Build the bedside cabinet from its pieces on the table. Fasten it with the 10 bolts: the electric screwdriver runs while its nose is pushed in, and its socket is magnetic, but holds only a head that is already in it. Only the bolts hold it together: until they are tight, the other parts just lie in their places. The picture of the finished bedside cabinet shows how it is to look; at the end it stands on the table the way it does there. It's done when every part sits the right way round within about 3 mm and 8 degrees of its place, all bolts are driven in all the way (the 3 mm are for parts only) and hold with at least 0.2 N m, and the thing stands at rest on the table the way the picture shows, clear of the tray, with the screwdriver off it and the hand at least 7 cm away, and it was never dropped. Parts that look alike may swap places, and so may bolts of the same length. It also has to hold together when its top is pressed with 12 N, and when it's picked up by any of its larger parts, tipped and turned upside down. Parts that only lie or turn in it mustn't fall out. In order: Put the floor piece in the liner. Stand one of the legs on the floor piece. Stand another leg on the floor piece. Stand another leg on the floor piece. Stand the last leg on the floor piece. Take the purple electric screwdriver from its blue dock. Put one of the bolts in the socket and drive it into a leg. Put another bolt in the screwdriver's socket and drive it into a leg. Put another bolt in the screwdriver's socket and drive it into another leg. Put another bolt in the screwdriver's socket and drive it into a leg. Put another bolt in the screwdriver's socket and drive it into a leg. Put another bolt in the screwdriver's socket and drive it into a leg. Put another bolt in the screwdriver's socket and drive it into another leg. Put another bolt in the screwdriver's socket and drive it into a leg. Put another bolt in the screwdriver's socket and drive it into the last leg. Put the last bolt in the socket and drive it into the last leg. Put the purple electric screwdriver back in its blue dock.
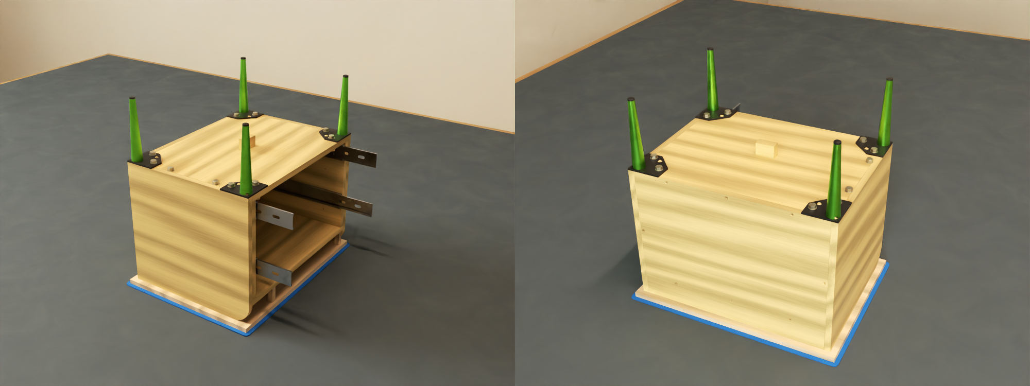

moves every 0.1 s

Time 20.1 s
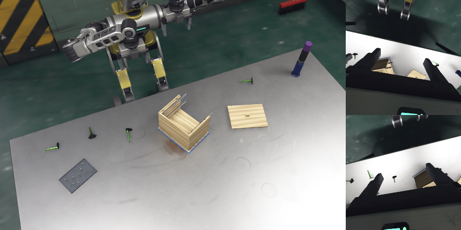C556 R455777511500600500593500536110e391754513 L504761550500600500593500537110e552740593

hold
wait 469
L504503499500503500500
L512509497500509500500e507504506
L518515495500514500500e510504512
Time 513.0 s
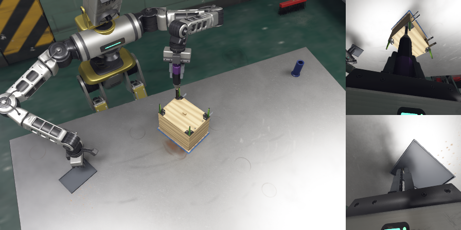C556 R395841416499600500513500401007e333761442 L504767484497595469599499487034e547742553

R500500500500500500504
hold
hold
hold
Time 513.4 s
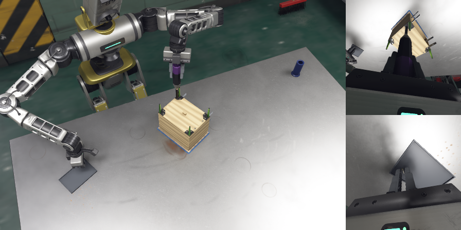C556 R395841416499600500513500401011e333761442 L504767484497595469599499487034e547742553

R498501500
R496501500
R496502500
R498504500
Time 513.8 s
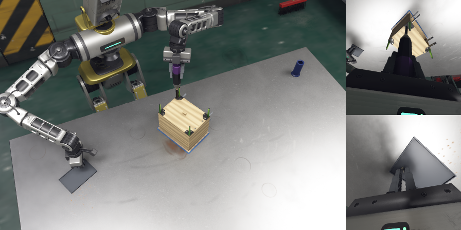C556 R394842416499600500513500401011e333761443 L504767484497595469599499487034e547742553

hold
hold
hold
R500502500500500500490
hold
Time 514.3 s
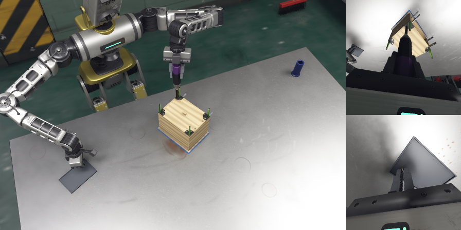C556 R394842415500600500513500401002e333761443 L504767484497595469599499487034e547742553

hold
hold
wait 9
L500501500
L500503500
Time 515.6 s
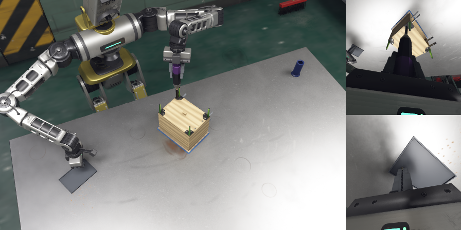C556 R394842415500600500513500401002e333761443 L504767484497595469599499487034e547742553

hold
L500503500
hold
hold
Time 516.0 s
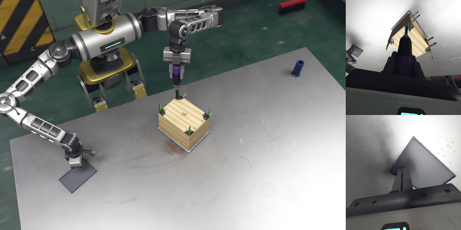C556 R394842415500600500513500401002e333761443 L504767484497595469599499487034e547742553

hold
hold
Le500507497
R500500500 L500503500
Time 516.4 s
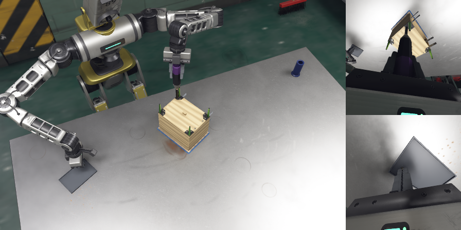C556 R394842415500600500513500401002e332762443 L504768484497595469599499487034e547743553

R500492501 L500503500
R503485501501500499500
R508483502502499496500
R513485503502498493500
